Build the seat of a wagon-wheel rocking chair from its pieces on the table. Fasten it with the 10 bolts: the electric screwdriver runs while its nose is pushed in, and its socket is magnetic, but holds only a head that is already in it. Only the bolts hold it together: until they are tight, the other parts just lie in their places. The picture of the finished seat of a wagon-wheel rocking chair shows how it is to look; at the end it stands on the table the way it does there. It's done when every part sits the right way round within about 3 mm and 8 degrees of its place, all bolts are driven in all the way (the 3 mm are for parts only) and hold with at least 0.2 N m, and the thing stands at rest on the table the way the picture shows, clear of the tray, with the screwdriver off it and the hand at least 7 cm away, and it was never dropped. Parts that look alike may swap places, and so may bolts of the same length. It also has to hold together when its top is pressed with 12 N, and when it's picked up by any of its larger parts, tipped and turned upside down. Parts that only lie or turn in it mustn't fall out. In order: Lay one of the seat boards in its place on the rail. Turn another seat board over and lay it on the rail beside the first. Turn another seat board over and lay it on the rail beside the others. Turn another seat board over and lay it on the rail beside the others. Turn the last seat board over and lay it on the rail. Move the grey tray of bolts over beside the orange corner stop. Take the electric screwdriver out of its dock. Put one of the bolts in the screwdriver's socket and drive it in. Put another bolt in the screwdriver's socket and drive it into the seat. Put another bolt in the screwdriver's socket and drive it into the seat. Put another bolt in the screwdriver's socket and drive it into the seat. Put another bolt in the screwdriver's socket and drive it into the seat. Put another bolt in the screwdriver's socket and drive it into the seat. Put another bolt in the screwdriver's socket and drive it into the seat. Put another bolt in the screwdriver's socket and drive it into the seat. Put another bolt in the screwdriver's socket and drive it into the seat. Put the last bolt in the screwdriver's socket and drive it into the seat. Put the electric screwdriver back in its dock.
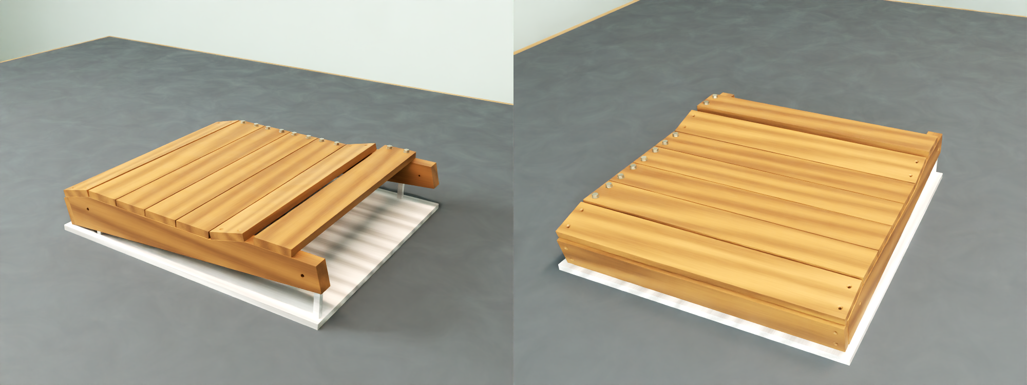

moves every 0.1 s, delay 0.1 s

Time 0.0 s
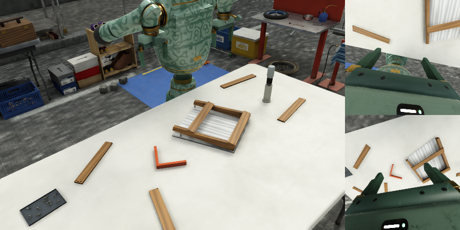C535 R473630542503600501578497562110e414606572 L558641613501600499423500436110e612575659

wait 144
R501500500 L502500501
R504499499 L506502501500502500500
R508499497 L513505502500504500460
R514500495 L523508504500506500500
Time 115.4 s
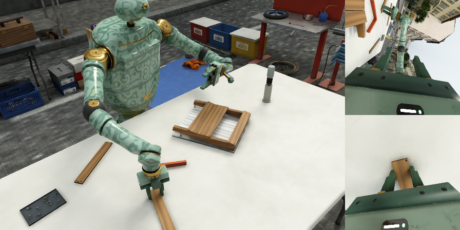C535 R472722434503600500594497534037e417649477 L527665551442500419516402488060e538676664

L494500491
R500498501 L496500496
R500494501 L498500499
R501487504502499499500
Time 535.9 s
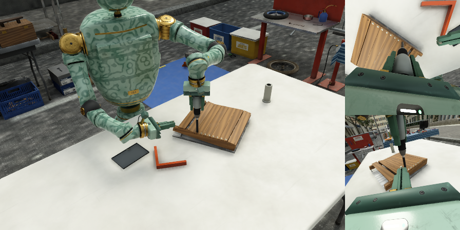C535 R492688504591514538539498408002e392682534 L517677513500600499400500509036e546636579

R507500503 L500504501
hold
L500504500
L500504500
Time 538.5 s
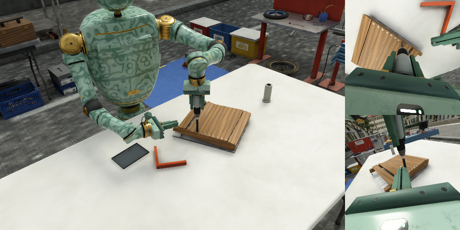C535 R495688505592512538538501408002e394682535 L518676513500600498400500509036e546635579

L500498502
L499498501
L499498500
hold
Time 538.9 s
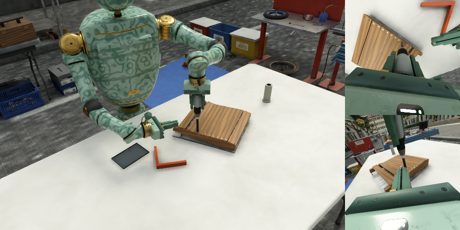C535 R495688505592512538538501408002e394682535 L518675513500600498400500509036e547635579

hold
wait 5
L499497501
L499494501
L499490500
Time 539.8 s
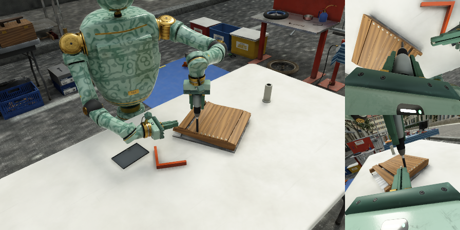C535 R495688505592512538538501408002e394682535 L517675514500600498400500509036e546634579

L497483499
L492477497
L486471495
L480467492e491479484
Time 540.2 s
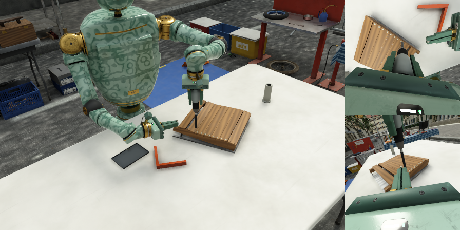C535 R495688505592512538538501408002e394682535 L515667513500600498400500509036e546630577

L473467489
L469469488
L469471488
L472476488
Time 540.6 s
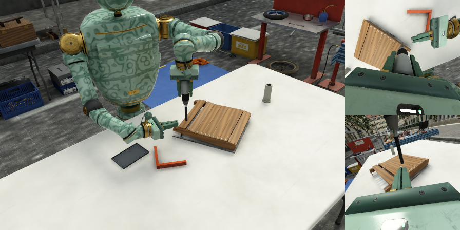C535 R495688505592512538538501408002e394682535 L503654508500600499400500509036e541619569

L478483491
L485490494
L492496497
L497501499
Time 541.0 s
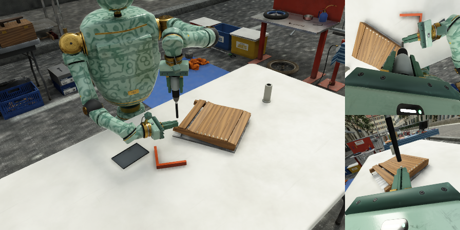C535 R495688505592512538538501408002e394682535 L495648504500600499400500509036e534612563

L499503500
L500503501
L500503501
L500502501
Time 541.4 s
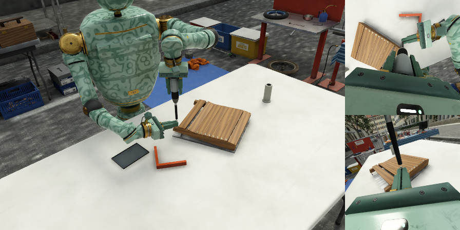C535 R495688505592512538538501408002e394682535 L494650504500600498400500509036e534613562

L500502500
L499502500
L499502501
L500502501
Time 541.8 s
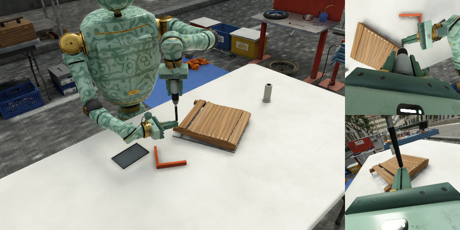C535 R495688505592512538538501408002e394682535 L494651504500600498400500509036e534614562

L500503501
L500503501e500507499
L499502500
L500502499
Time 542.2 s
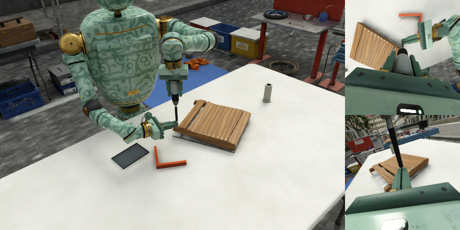C535 R495689505592513538538501408002e394682535 L494652504500600498400500509036e534616562

L501501500
L501502502
L501502503
L500502503
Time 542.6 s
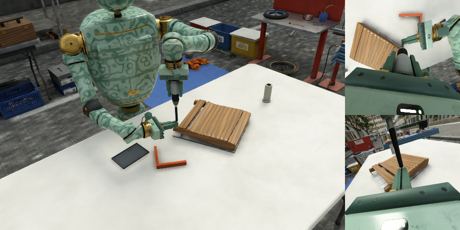C535 R495689505592513538538501408002e394683535 L495652504499600498400499509036e534616562

L498503502
L497503501
L498504500
hold
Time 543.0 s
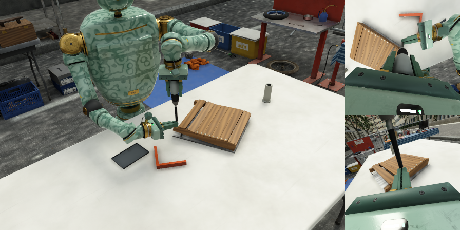C535 R495688505592513538538501408001e394683535 L494652504500600498400500509036e534616562

L500504501
hold
L499503501
L499501501
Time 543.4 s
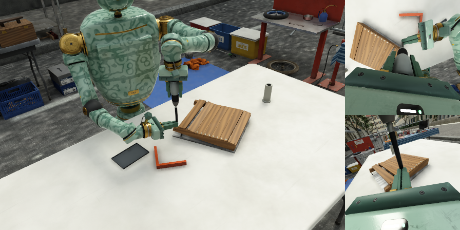C535 R495688505592513538538501408002e394683535 L494653504500600498400501509036e534617562

L499498500
L499496500
L499497500
hold
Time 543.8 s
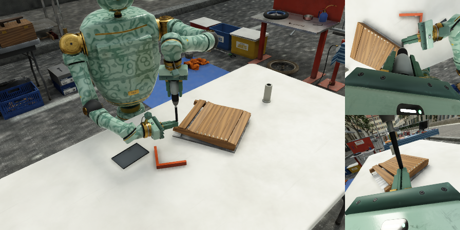C535 R495688505592512538538501408002e394683535 L494652504500600499400501509036e534616562

R500500501
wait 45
R500500501500500500515
R500500501500500500512
hold
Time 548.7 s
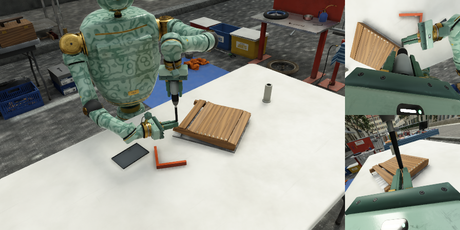C535 R495688505592512538538501408017e394683535 L494652504500600499400500509036e533616562

hold
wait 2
L500498501
L500495501
L500491501
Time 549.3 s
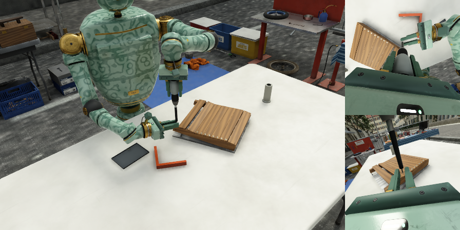C535 R495688505592512538538501408014e394683535 L494652504500600498400500509036e534616562

R497499499 L501490504
R493500497498500500500 L502492508
R488500495492499498500 L506498514
R485501495485498497496 L508506520
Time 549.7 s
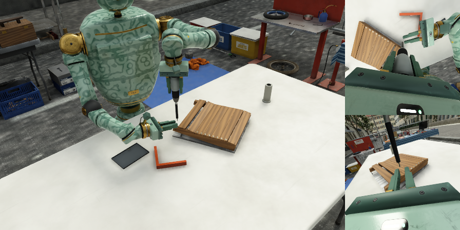C535 R493688504592513538538498408014e393683535 L495649506500600498400500509036e535614563

R483502495475496495500 L510517525
R482503495467493493500e492500500 L511525528
R483505497460490491500 L510526525
R484507499456488490500 L507521519e511520516
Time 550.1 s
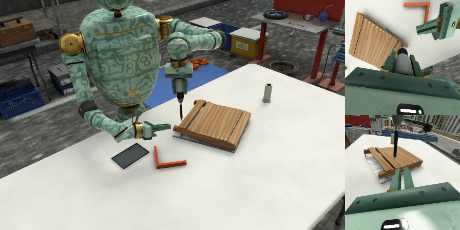C535 R485689502590522537543458420009e389683534 L500658517500600498400500509036e543619571

R484507500455486491500 L504514512
R484507500455484491500 L502509506
R485507500456482491500
R485507501456480491500e494501501 L500500501
